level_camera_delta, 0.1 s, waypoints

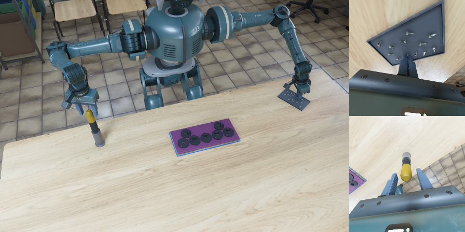R -346 810 692, 0 100 0, -99 0 12, 51. L 694 1014 995, 29 96 3, -12 0 99, 2. Base. Camera 1031, 1 77 64, 100 -1 0

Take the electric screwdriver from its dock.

R502553499500501500500 L500502499500499500498 B500500500
